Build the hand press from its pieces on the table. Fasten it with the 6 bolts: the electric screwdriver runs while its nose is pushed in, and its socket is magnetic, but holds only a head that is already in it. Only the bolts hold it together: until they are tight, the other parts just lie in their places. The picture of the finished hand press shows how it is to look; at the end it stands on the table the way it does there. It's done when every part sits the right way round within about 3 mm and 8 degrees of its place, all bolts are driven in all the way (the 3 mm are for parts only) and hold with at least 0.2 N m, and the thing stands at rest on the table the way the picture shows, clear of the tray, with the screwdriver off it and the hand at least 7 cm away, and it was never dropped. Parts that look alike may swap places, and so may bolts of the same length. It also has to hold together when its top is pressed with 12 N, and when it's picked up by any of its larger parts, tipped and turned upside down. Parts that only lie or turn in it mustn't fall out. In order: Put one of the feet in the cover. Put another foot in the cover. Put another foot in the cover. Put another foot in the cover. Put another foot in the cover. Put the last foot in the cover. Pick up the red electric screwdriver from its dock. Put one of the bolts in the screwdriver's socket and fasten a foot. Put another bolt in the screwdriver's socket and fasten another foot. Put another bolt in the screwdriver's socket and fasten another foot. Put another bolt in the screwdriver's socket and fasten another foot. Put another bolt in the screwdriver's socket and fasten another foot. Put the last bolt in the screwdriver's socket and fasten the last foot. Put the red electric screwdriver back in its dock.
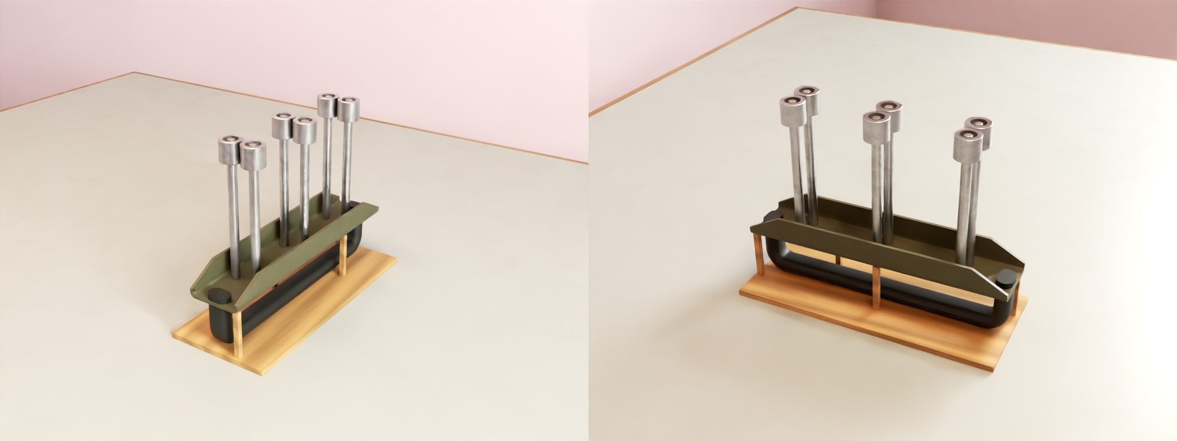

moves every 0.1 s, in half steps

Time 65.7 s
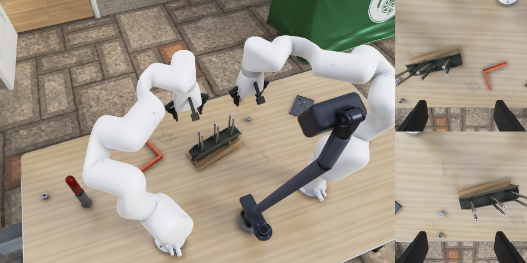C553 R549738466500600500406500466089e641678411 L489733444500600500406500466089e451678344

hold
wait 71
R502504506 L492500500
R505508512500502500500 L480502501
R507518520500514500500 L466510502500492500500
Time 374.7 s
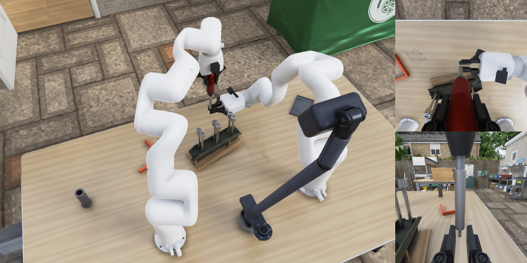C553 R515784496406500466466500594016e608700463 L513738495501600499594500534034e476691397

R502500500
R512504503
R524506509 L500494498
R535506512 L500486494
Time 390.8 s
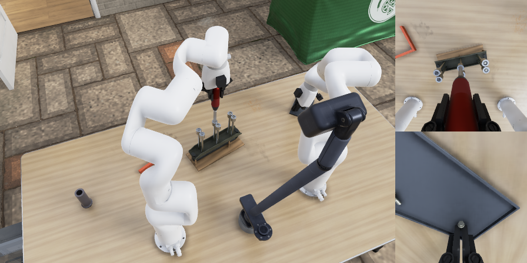C553 R626812519474596496514500401003e624684444 L517725462501600500594499535034e474677366

hold
hold
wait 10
R500498500 L500514500
R498486500 L500502500
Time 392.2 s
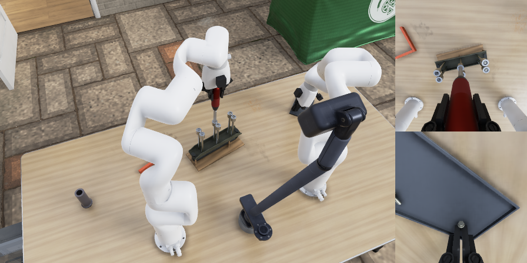C553 R626812519474596496514500401003e624684444 L517725462501600499594499534034e474677366

R498472500 L500486500
R494466498500496500500 L500472504
R486466497498486500500 L499462514
R468460496500468500500 L496472542
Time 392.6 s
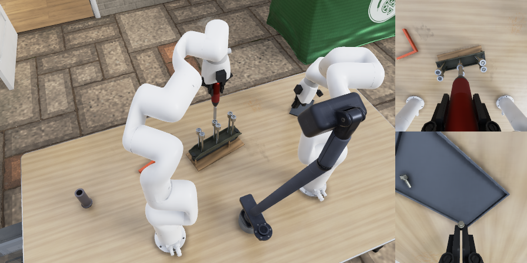C553 R624804518474596495521500402003e624682439 L517719464501600500594499534034e474677369

R456454494500448500500 L491496572
R441460491498430500500 L489516595
R435464487498416500500 L489524603
R429468487500408500500 L491542595
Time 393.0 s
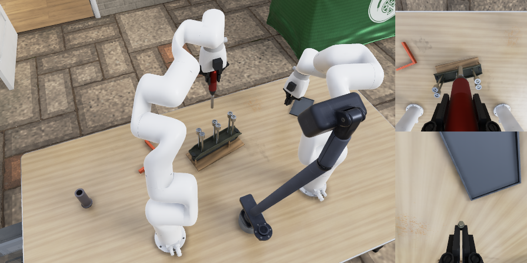C553 R611796516481597482569501428003e622680436 L514723484501600499594500534034e475684388

R435472487500410500500 L492554580
R439478487498412498500 L498548548
R441480489500410498500 L501534522
R443484491510414498500 L502516506
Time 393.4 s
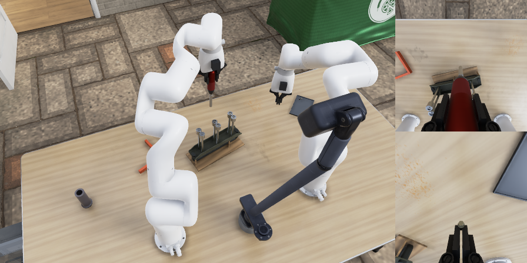C553 R598791513497597476599500487003e618680436 L514733493501600499594500534034e476690397

R445486491520416501500
R444486493528418505500 L500496500
R444488493532418508500
R441488491533418514500
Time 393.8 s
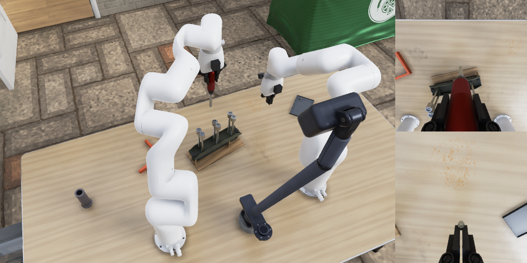C553 R585788511501600496588501548003e618678427 L513733493501600499594499534034e476690397

R441488491531420521500
R439488491529420529500
R441490491526426533500 L500498500
R445492491520430535500
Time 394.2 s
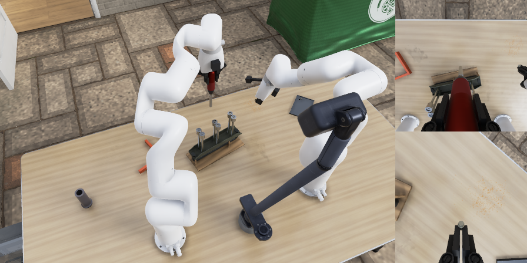C553 R572786509478597511546501589003e619676418 L513733493501600499594499534034e476690397

R447492491516436537500
R443494489510436544500
R439492487504436548500
R435488487500436550500
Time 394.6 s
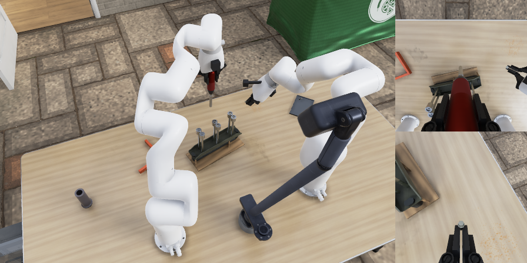C553 R560784506446584498497501600003e619677421 L514733493501600499594499534034e476690397

R433488487496440552500
R437490487491450553500
R443492489486470549500
R439492491484486547500
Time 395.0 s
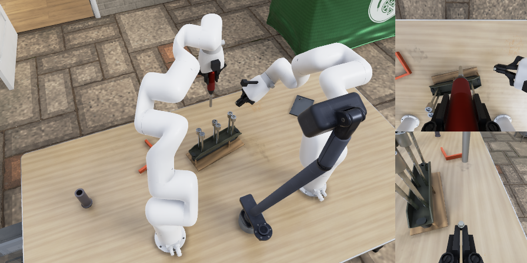C553 R547782503424560473467500594003e615681435 L514733493501600499594499534034e476690397

R421494484481496555500
R405496481477500563500
R399500481475502565500
R407502484479502557500
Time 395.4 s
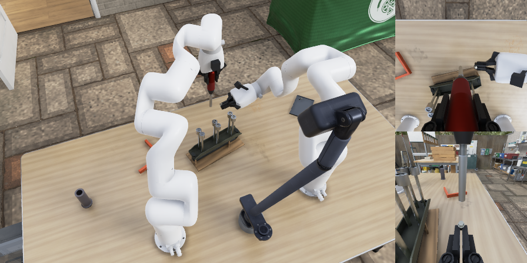C553 R526782498408518465465500594003e611689451 L514733493501600499594499534034e476690397

R423508486484504543500
R443510491489504529500
R462514494
R476514497496502504506
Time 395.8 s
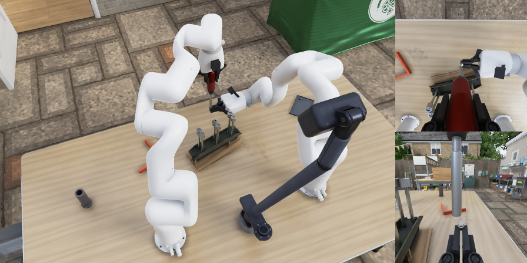C553 R515784496406500466466500594003e607699462 L514733493501600499594499534034e476690397

R488504499
R498502500
hold
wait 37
R500500500500500500509
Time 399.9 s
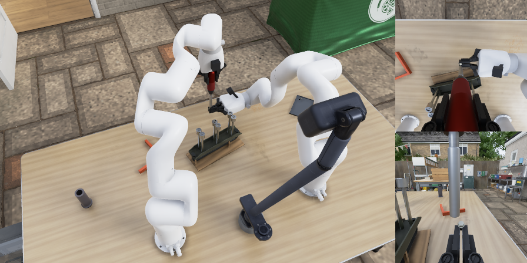C553 R514784496406499466466500594003e606700462 L513733493501600499594499534034e476690397

L500500504
L502504508
L502508510
L502506510
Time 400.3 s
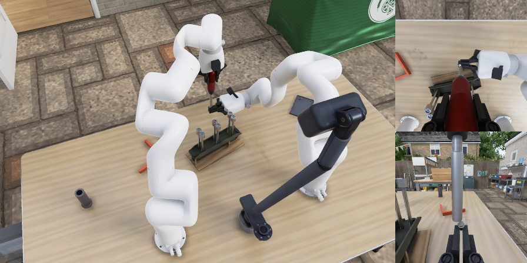C553 R514784496406499466466500594004e606700462 L514734495501600499594500534034e477691398

L500506506
L500510502
L498510500
L498506500
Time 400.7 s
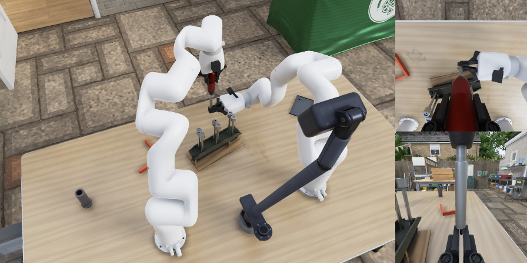C553 R514784496406499466466500594005e606700462 L514737496501600499594500534034e477691398

hold
hold
L500496498
L500490498
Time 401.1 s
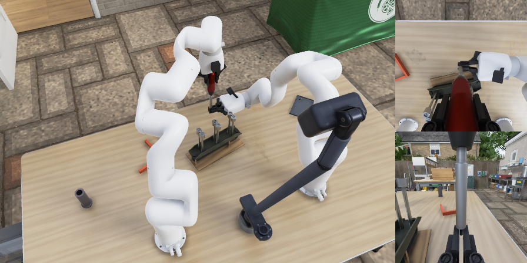C553 R514785496406499466466500594005e606700462 L514737496501600499594499534034e476691398

L500486496
L498486492
L498490490
L496492490
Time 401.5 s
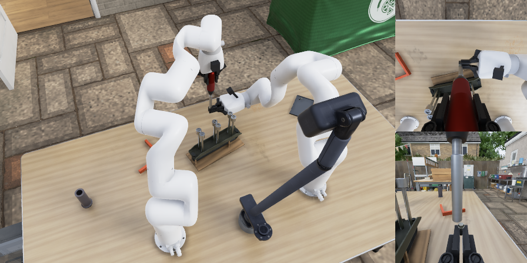C553 R514784496406499466466500594004e606700462 L513735494501600499594499534034e476690397

L498496492
hold
hold
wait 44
R500500500500500500497
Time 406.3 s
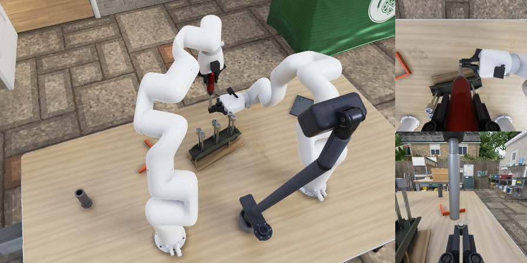C553 R514784496406499466466500594004e606700462 L513734493501600499594499534034e476689396

L500498504
L498502508
L496506510
L496506508
